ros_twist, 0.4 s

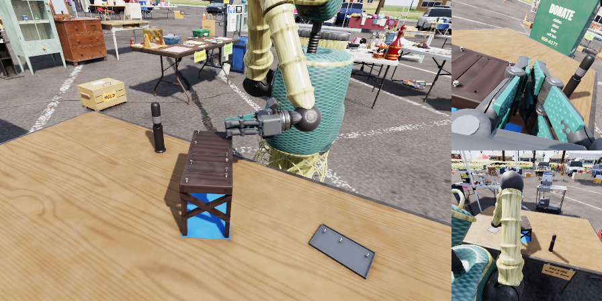R 630 -109 234, 48 -86 -16, -87 -49 0, 6. Base. Camera 1244 162 564, -77 -36 -53, -45 89 5

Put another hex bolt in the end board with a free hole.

twist: {linear: {x: 0.000, y: 0.000, z: -0.006}, angular: {x: 0.00, y: 0.00, z: 0.00}}
gripper: {position: 0.005}
cmd_vel: {linear: {x: 0.000, y: 0.000}, angular: {z: 0.000}}
